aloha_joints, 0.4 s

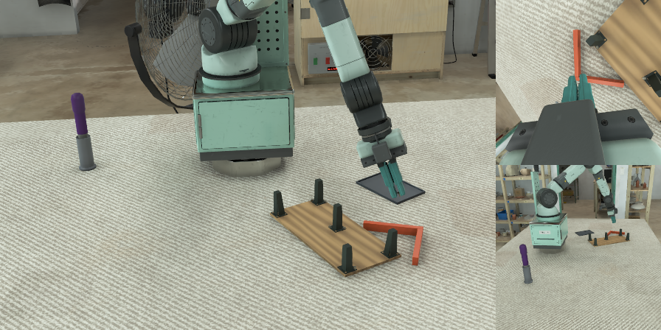R joints -32 48 3 103 39 8 6, 457 314 128, 25 32 -91, -14 -92 -36, 7. Camera 1819 -7 840, -91 0 -42, 3 100 -4
[-0.557, 0.836, 0.057, 1.800, 0.672, 0.141, 0.112, 0.07]

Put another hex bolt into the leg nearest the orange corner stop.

[-0.570, 1.076, -0.195, 1.295, 0.547, 0.770, 0.333, 0.08]
